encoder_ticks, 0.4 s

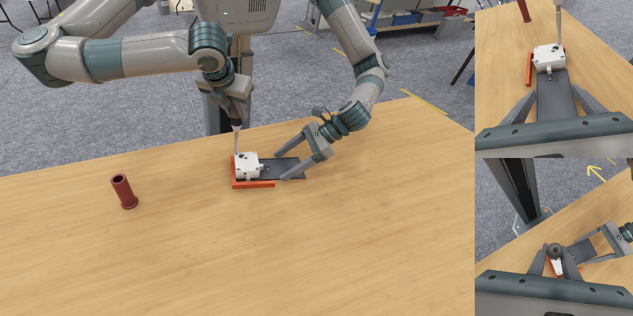R joints 66 45 -74 119 -78 84 116, 425 -121 195, -35 35 -87, 71 71 0, 32. L joints 37 30 -58 96 83 -67 120, 501 6 18, -18 -68 -71, -97 25 0, 96. Torso joints 754. Base. Camera 994 -313 589, -69 23 -69, 32 95 0
2803,2560,1209,3403,1158,3003,3367,32,2466,2388,1388,3138,2996,1283,3416,96,754,0,0,2048

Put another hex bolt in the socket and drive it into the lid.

2794,2561,1206,3398,1148,2998,3358,23,2461,2380,1388,3133,3002,1291,3410,86,754,0,0,2048
